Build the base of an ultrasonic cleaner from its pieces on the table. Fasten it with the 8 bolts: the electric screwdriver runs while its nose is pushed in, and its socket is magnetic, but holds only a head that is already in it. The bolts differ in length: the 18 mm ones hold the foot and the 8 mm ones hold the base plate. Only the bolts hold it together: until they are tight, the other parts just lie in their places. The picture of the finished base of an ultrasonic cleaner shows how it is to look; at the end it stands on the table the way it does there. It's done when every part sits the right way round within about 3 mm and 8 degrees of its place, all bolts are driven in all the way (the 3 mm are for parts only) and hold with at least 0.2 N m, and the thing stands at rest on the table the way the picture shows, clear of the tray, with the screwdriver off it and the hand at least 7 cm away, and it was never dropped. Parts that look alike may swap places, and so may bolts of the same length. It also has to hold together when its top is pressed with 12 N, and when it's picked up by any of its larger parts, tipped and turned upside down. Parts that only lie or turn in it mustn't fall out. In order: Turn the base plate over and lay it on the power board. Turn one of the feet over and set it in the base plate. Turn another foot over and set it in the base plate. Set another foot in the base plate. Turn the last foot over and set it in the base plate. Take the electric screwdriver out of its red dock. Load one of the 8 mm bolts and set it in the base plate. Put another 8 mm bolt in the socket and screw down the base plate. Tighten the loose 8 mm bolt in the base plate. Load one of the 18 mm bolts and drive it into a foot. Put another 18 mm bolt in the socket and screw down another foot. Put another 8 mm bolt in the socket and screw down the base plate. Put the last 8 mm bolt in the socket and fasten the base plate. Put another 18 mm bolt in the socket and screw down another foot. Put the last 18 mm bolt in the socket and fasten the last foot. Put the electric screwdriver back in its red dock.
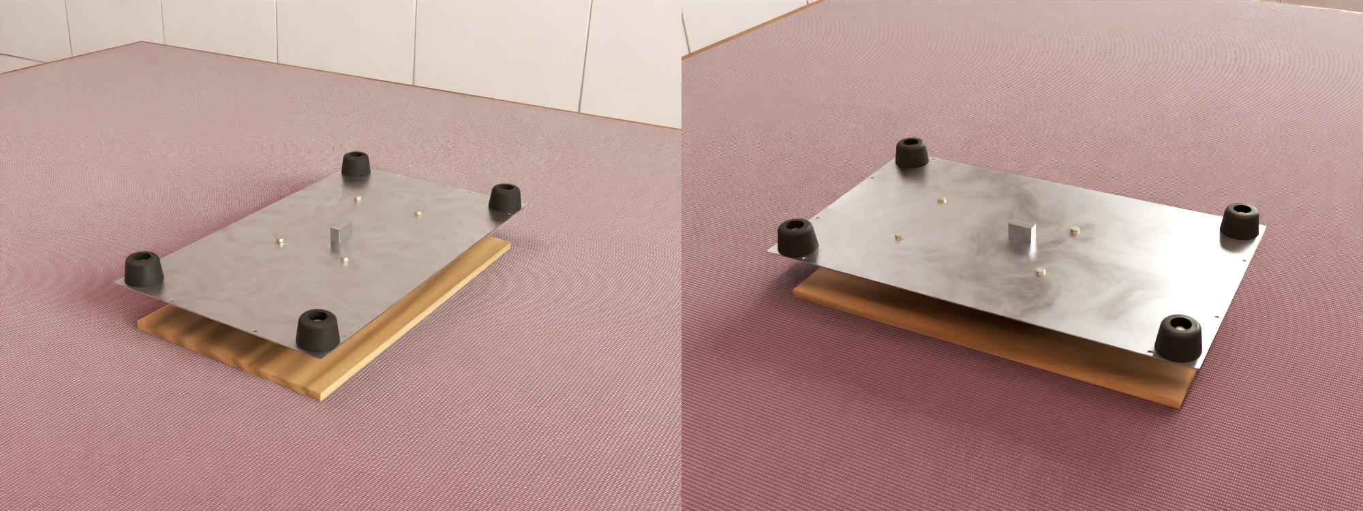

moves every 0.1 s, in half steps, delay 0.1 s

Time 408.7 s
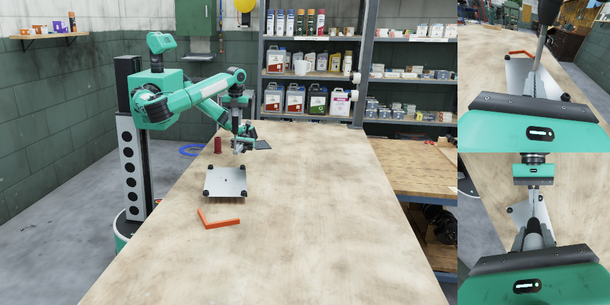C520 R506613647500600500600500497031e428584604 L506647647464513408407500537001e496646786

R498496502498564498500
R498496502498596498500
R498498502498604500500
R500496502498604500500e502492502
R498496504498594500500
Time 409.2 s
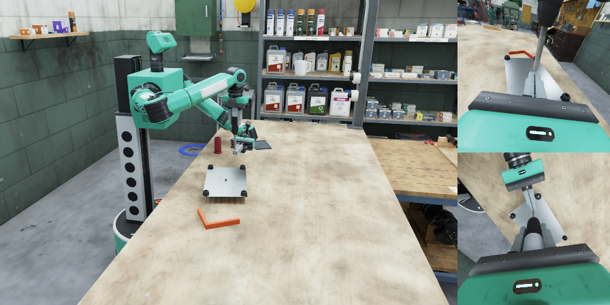C520 R506613647500600500584500446031e428584604 L506647647463513408407500537001e495646786

R498496504498566498500
R498496504498530498500
R500496502498500500500
R500498502498484500500
R500496502500486500500
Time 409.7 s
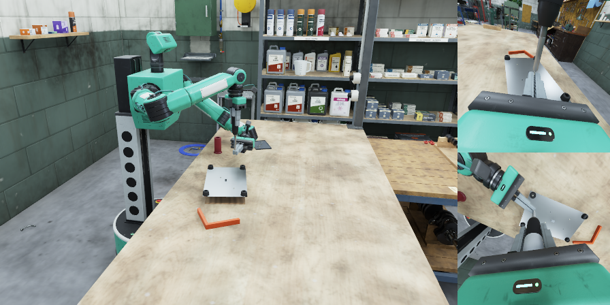C520 R506613647499600500551500414031e428582604 L506647647463513408407500537002e495646786

R498496502500494498500
hold
hold
hold
hold
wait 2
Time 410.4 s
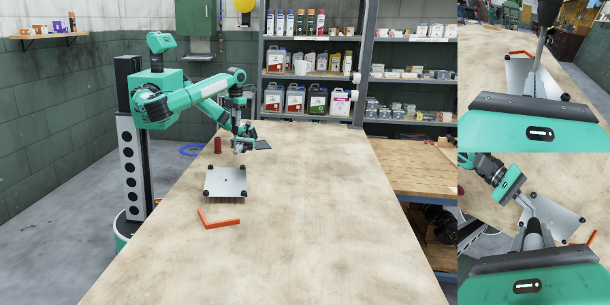C520 R506613647499600500556500417031e428583604 L506647647463513408407500537002e495646786

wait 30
L498496502498500500514
L498496502498500500508
hold
hold
hold
L501498510
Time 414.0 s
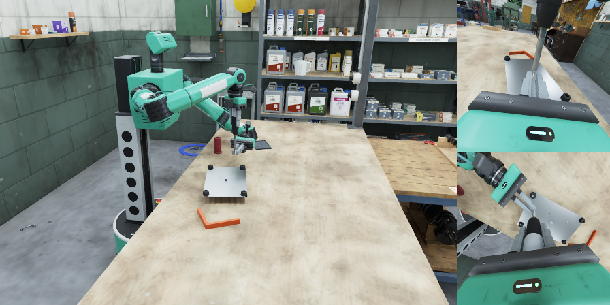C520 R506613647500600500556500417031e428583604 L506647647463512408407501537009e495646786

L502498518
R498494504 L507500531504498500500
R494494503 L512502541508494503500
R481496506 L518504556513490505500
R467502509 L523508569521486506500
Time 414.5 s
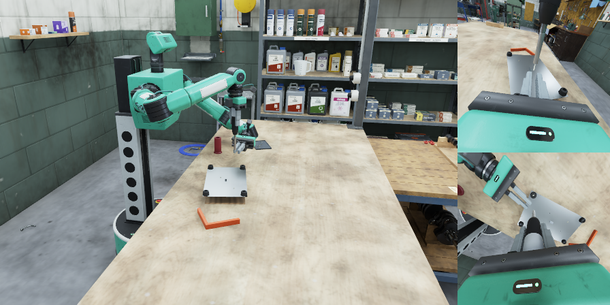C520 R505613647500600500556500417031e427583604 L508648654466516407406497534009e498646792

R451510511 L528512575525482507500
R436520511 L532514578527480507500
R428528514 L530516578529478509500
R424532516 L528514579531478509500
R428532514 L526514579531478509500e534400558
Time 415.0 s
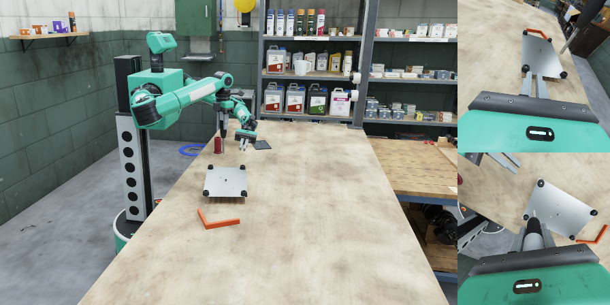C520 R490619650500600500556499417031e417586600 L516652674481537409402484514009e509631814

R434530513e451508491 L528514579531478509500
R453526509500500502500 L526516579529478509500
R469524507 L526518579529478509500
R485522506 L526518579531478509500
R494518503 L528514579531478509500e503434528
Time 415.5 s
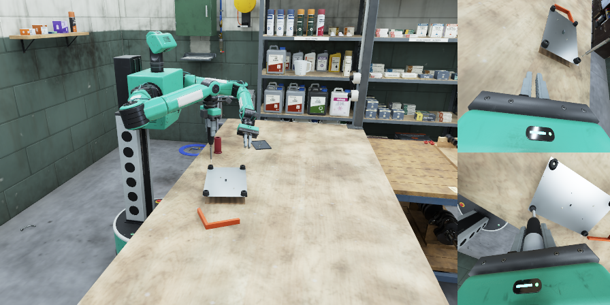C520 R477628652500600500556500417031e405589597 L524657695495560420404476487009e515606829

R496512502e498504500 L526512579531478509500
R498506502 L524514579531478509500
L524512581529478509500
L523518583529478509500
L527516585531478509500
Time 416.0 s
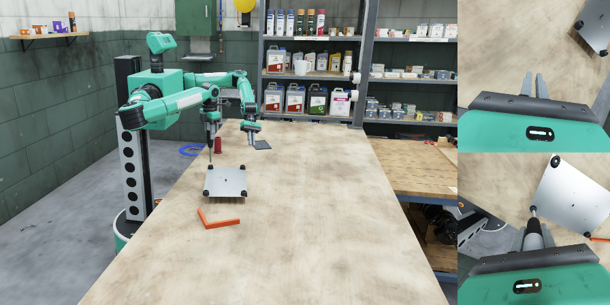C520 R477631652499600500556500417031e404590597 L531662717504579439412474461009e515590837

L525516585531478509500
L527516587531478509500
L523514585531480509500e495472512
L523514585529478509500
L523512583529478507500
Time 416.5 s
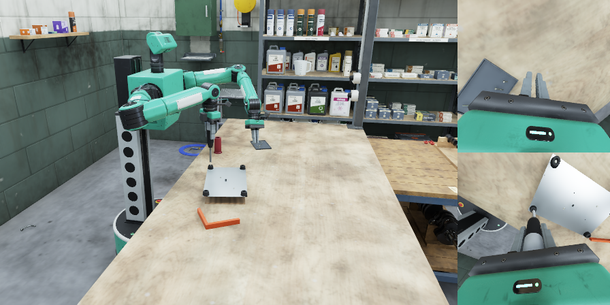C520 R477630652499600500556500417031e404590597 L538666739506593465424481438009e513583843

L521514585531478507500
L521514587531478509500
L520514581527480509500e498488500
L516518572525482507500
L513520552520486504500
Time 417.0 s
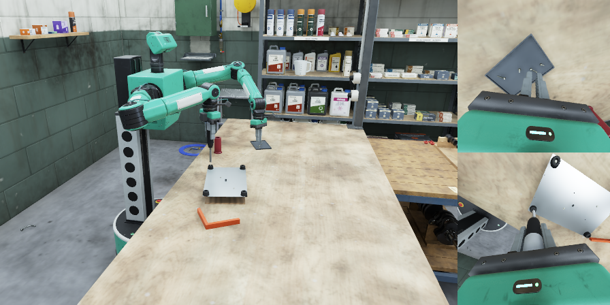C520 R477631652499600500556500417031e403590597 L544670761502600492439495421009e512578846

L508522535512490503500
L504520521506496503500
L501514510
L498508504
hold
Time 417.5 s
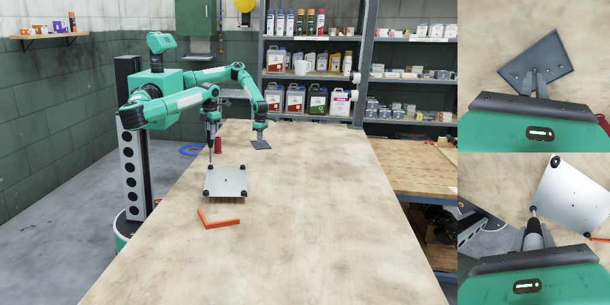C520 R477631652499600500556500417031e404590597 L545676768500600500444500417009e512579845

hold
hold
hold
hold
hold
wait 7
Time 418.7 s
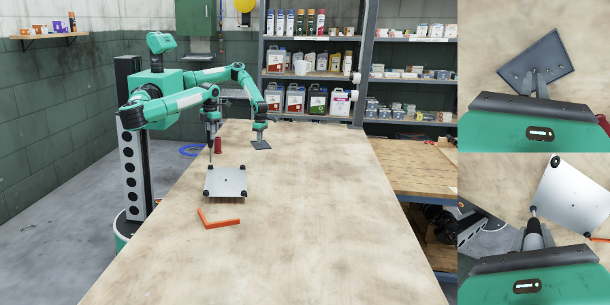C520 R477631652499600500556500417031e403590597 L545676768500600500444500417009e512580845

hold
hold
hold
hold
hold
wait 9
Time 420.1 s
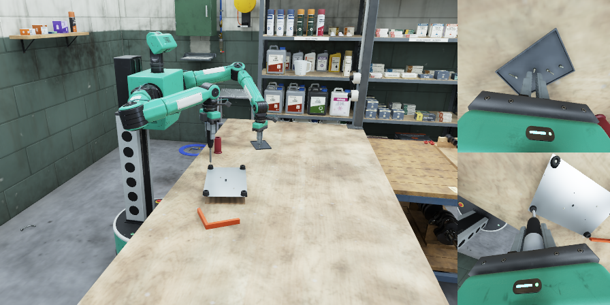C520 R477631652499600500556500417031e403590597 L545676768500600500444500417009e512580845

hold
hold
hold
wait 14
R498498504
R497500506
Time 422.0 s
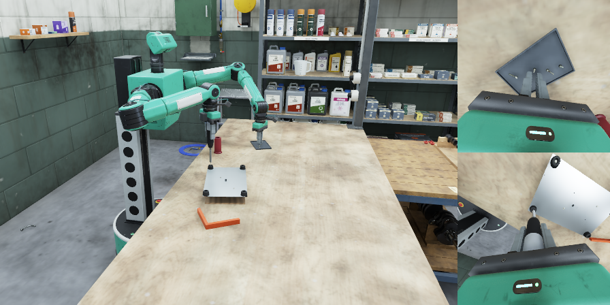C520 R477631652499600500556500417031e403590597 L545676768500600500444500417009e512580845

R497504506
R498504504
R498502504
hold
R498498504
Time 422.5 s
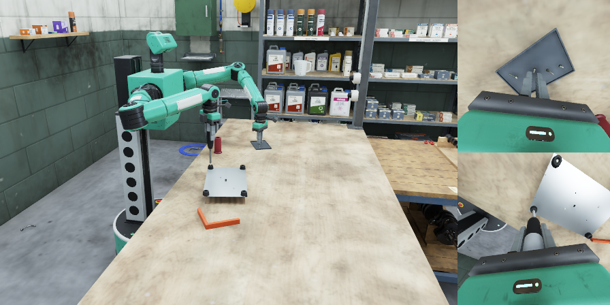C520 R477632652499600500556500417031e404590597 L545676768500600500444500417009e512580845

R498498502
hold
hold
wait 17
R500498502
R500500502
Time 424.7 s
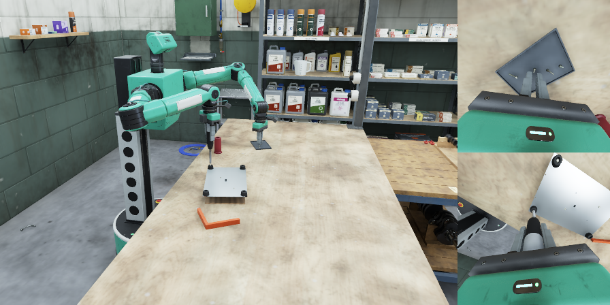C520 R477633652499600500556500417031e403590597 L545676768500600500444500417009e512580845

R498502502
R496502502
R496502502
R498502502
R500502502
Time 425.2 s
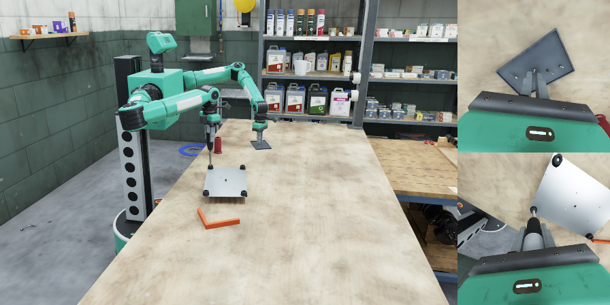C520 R476634652499600500556500417031e403591597 L545676768500600500444500417009e512580845

R502502500
R500498504
R497498508
R493498505
R492498501
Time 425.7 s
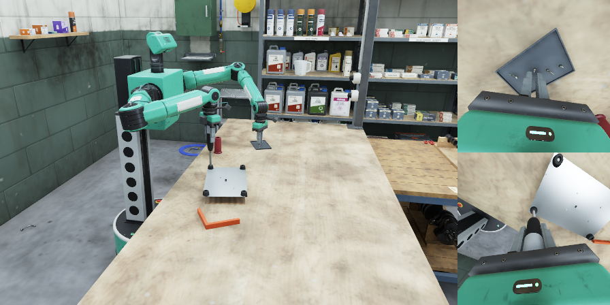C520 R477635653499600499556500417031e403591597 L545676768500600500444500417009e512580845

R496498496
R505500492
R508500499
R505500511
R497500510
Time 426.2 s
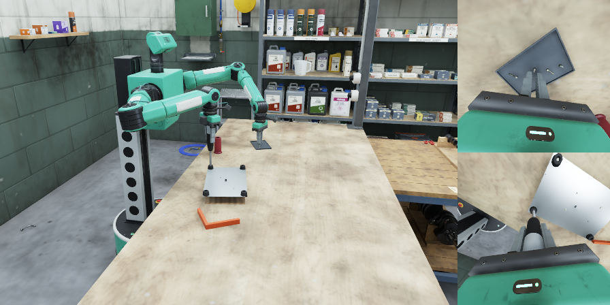C520 R477635652499600500556501417031e403591597 L545676768500600500444500417009e512580845

R488500503
R488500495
R499500490
R503498494
R502498502
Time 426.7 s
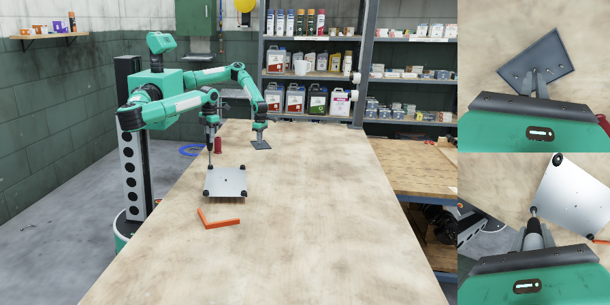C520 R476635652500600501556501417031e402591597 L545676768500600500444500417009e512580845

R499498506
hold
hold
hold
hold
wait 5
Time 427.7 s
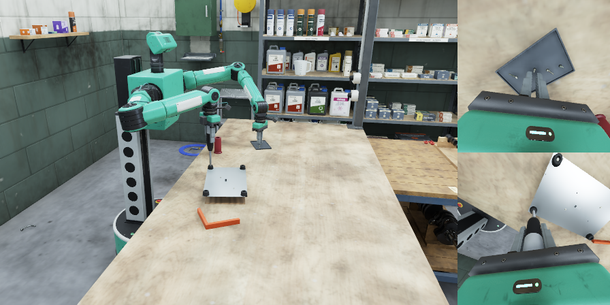C520 R477635652499600500556500417031e403591597 L545676768500600500444500417009e512580845

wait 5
R498502502
R498504500
R498506500
hold
R498506500
hold
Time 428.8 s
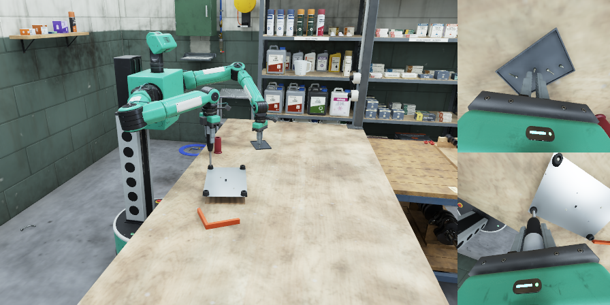C520 R477635652499600500556500417031e403591597 L545676768500600500444500417009e512580845

R498506500
hold
hold
R498506500
hold
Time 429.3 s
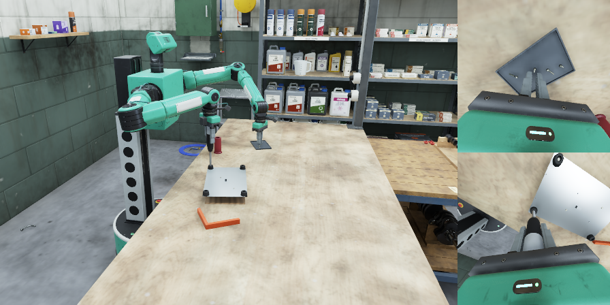C520 R477635652499600500556501417031e402591597 L545676768500600500444500417009e512580845

hold
hold
R498506500
hold
hold
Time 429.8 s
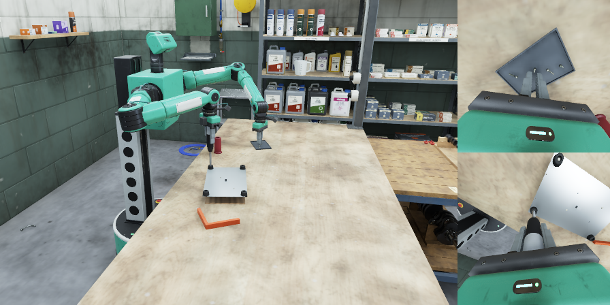C520 R477636652499600500556501417031e403591597 L545676768500600500444500417009e512580845

R498506498
hold
R498506500
R498506500
hold
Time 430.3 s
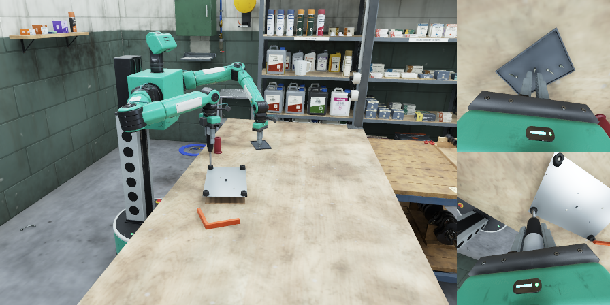C520 R477636652499600500556501417031e402591597 L545676768500600500444500417009e512580845

hold
R498508498
hold
R498506500
hold
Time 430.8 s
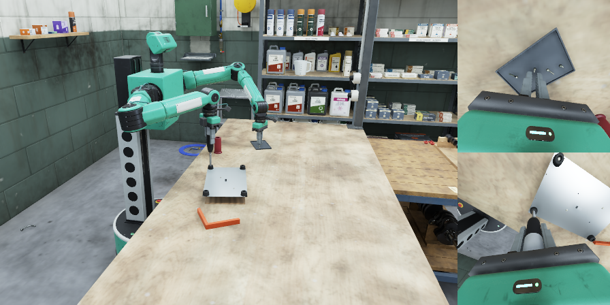C520 R477636652499600501557501418031e402592597 L545676768500600500444500417009e512580845

hold
hold
hold
hold
hold
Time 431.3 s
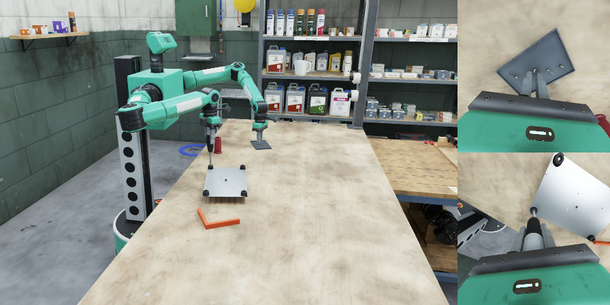C520 R477636652499600500556501417031e403592597 L545676768500600500444500417009e512580845

hold
Re518588504
R498506498 Le501500494
Re510558505
Le503494494
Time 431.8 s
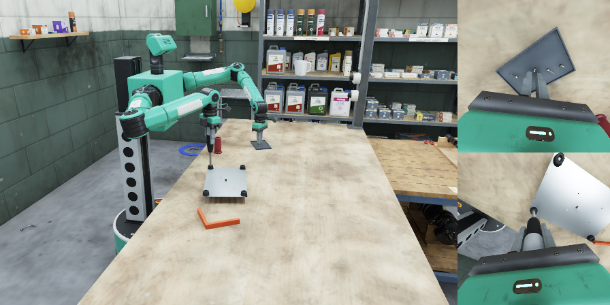C520 R477636652499600500557500418031e404600597 L545676768500600500444500417009e512580845

R498508500e502506500
L498500502
hold
hold
hold
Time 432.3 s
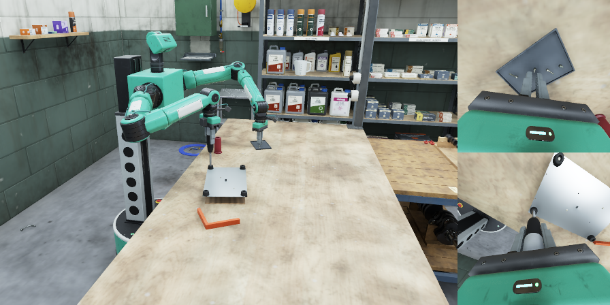C520 R477637652499600500556501417031e404602598 L545676768500600499444500417009e512579845

R498506500
hold
hold
hold
hold
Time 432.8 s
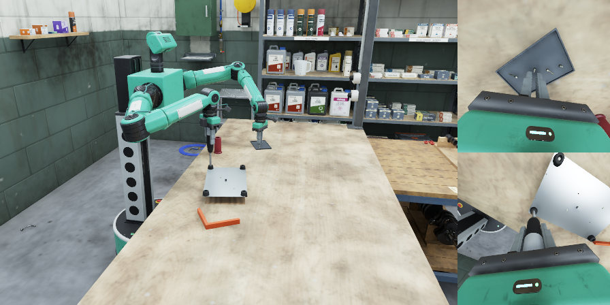C520 R477637652499600500556501417031e404602598 L545676768500600500444500417009e512579845

R498506498
hold
hold
hold
hold
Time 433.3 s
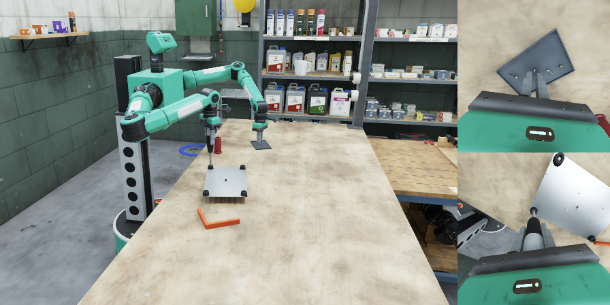C520 R477637652499600501556501417031e404602598 L545676768500600500444500417009e512579845

R498506500
hold
hold
hold
hold
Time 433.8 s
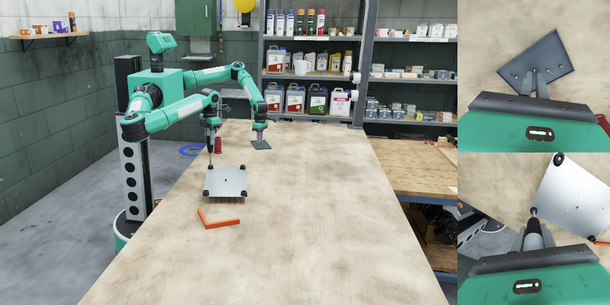C520 R477637652499600500556501417031e404602598 L545676768500600500444500417009e512579845

hold
hold
R498506498
hold
L500504500
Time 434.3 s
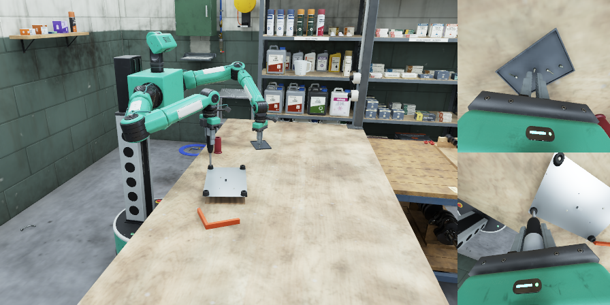C520 R477637652499600501557501418031e404602598 L545676768500600500444500417009e512579845

L500508500
L500512500
R498506500 L498510502
L498506502
hold
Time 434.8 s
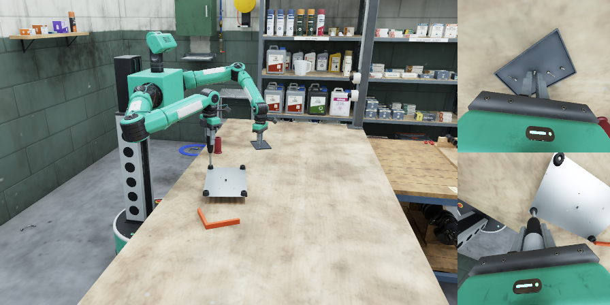C520 R477637652499600501556501417031e404602598 L545678768500600500444500417009e512580844

hold
L498500500500500500503
L498500500500500500503
L500500500500500500494
hold
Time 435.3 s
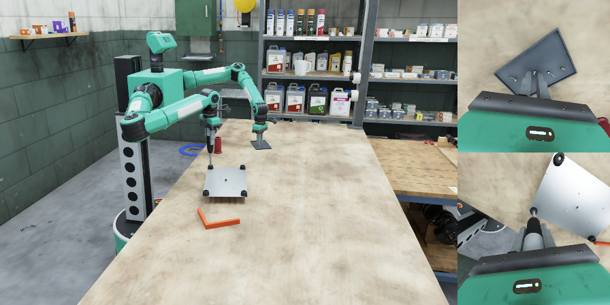C520 R477637652500600500556501417031e404602598 L545678768500600500444500417012e512580844

hold
hold
L498500502500500500495
hold
hold
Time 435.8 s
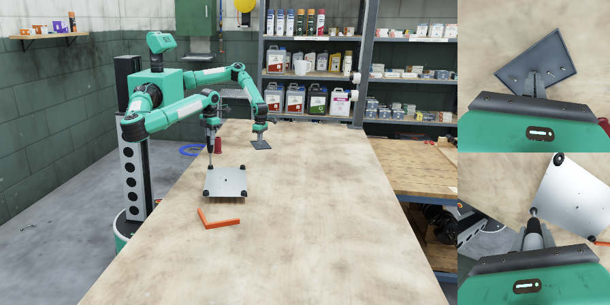C520 R477637652500600500556501417031e404602598 L545678768500600500444500417002e512580844

hold
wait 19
R498504500
R500476500 L500494500
R500438500 L500488500
R500434502 L502476500
